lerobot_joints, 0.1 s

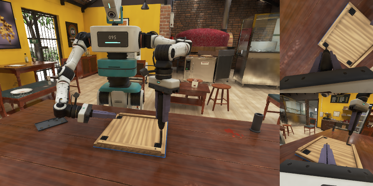R joints 45 9 -59 39 -51 76 -109, 463 79 77, -26 95 -19, 97 26 0, 2. L joints 80 40 -83 65 -98 87 -24, 585 321 147, 3 1 -100, -76 -65 -3, 30. Torso joints 393. Base. Camera 1166 294 440, -94 -11 -31, -11 99 1
{"right_j1.pos": 45.4, "right_j2.pos": 9.2, "right_j3.pos": -58.7, "right_j4.pos": 39.4, "right_j5.pos": -50.9, "right_j6.pos": 75.8, "right_j7.pos": -109.4, "right_grip.pos": 1, "left_j1.pos": 80.4, "left_j2.pos": 40.0, "left_j3.pos": -82.7, "left_j4.pos": 65.0, "left_j5.pos": -98.5, "left_j6.pos": 86.9, "left_j7.pos": -24.5, "left_grip.pos": 24, "t1.pos": 393.0, "forward.pos": 0.0, "left.pos": 0.0, "turn_left.pos": 0.0}

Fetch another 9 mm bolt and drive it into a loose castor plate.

{"right_j1.pos": 45.5, "right_j2.pos": 9.0, "right_j3.pos": -58.7, "right_j4.pos": 39.1, "right_j5.pos": -50.9, "right_j6.pos": 75.9, "right_j7.pos": -109.4, "right_grip.pos": 0, "left_j1.pos": 80.2, "left_j2.pos": 39.1, "left_j3.pos": -82.6, "left_j4.pos": 62.6, "left_j5.pos": -97.3, "left_j6.pos": 87.6, "left_j7.pos": -26.9, "left_grip.pos": 1, "t1.pos": 392.8, "forward.pos": 0.0, "left.pos": 0.0, "turn_left.pos": 0.0}
